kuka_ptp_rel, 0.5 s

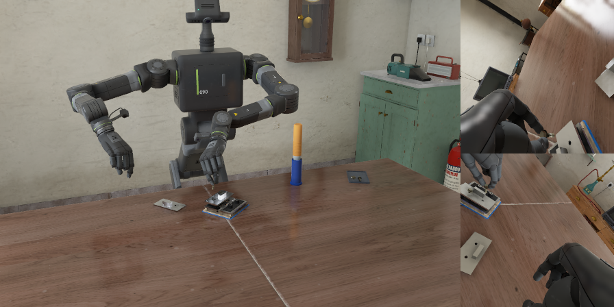R joints 54 73 -49 89 94 -58 -24, 502 -428 152, 0 1 -100, 85 52 1, 18, tips 15 24 125, 15 69 125, 6 44 74, -9 40 66, -21 39 60. L joints 79 4 -96 81 25 -54 48, 558 -139 103, 42 8 -90, -64 73 -24, 0, tips 15 -37 124, 16 -59 125, 7 -44 69, -10 -41 61, -21 -40 55. Torso joints 276. Base. Camera 1864 -495 671, -90 29 -33, 31 95 -2

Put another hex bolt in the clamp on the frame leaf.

R: GRIP(17.7)
L: PTP_REL {A1 -1.46, A2 -0.20, A3 -0.39, A4 -1.09, A5 -1.58, A6 0.95, A7 0.43}
L: GRIP(0.2)
